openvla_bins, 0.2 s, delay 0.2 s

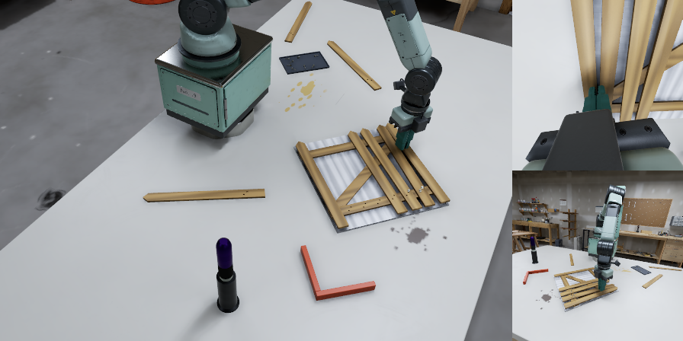R 398 -74 1344, -1 69 73, -90 31 -30, 5. Camera 958, 0 -69 -72

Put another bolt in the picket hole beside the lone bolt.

129 124 120 128 128 128 15
